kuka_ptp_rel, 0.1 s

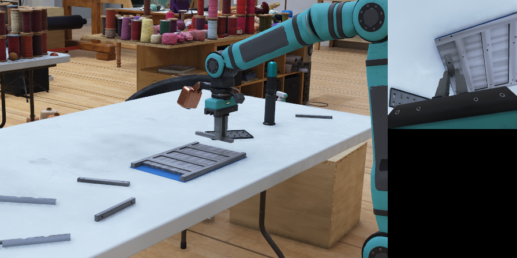R joints 11 5 109 0 66 -5, 670 -122 60, -1 0 -100, 11 99 -1, 14. Base. Camera -322 1526 572, 54 -81 -25, -83 -56 2

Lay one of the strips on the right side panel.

PTP_REL {A1 -0.33, A2 0.26, A3 0.37, A4 -0.02, A5 -0.64, A6 0.10}
GRIP(0.0)
